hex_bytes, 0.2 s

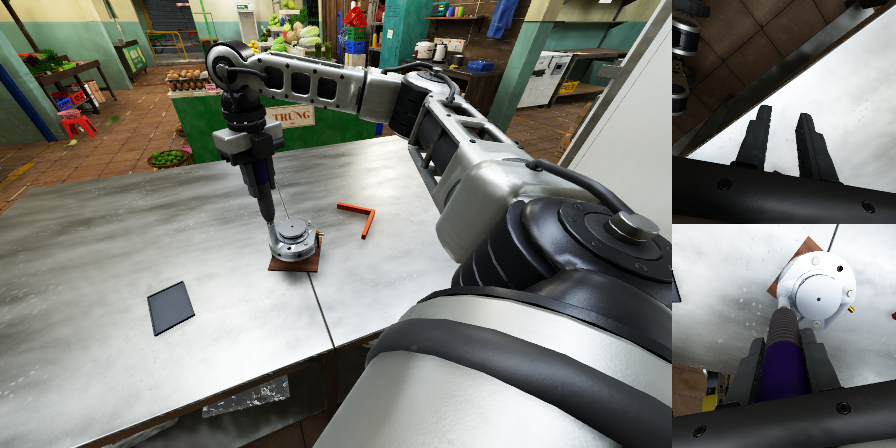R -152 260 429, 1 100 0, 65 0 76, 31. L -457 327 24, 0 100 0, -87 0 50, 24. Base. Head -50 40. Camera 499, 0 64 77, 100 0 0

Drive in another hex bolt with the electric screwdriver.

7FF7FF816800800800CE4800800800800800800C88800800800800800
